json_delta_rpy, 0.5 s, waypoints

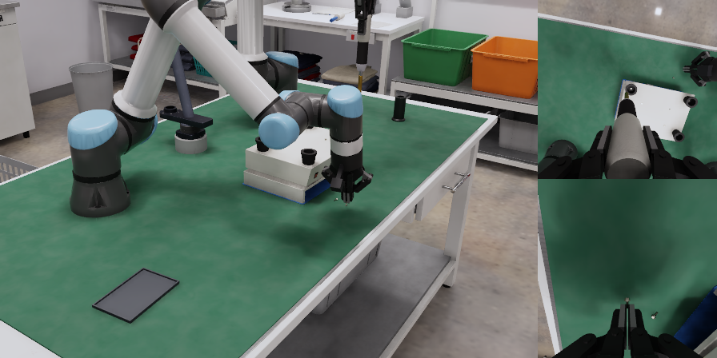R 595 -91 49, -6 28 -96, -98 -21 0, 1. L 492 152 417, 0 -1 -100, 17 -98 1, 34. Camera 1165 -1284 704, -51 75 -43, 83 56 1

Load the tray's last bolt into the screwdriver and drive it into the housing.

{"right": {"position": {"x": -2.2, "y": 9.1, "z": -4.6}, "rotation": {"roll": -20.4, "pitch": -3.9, "yaw": 0.7}, "grip": 0.00}, "left": {"position": {"x": 0.0, "y": 0.0, "z": 1.0}, "grip": 0.29}}
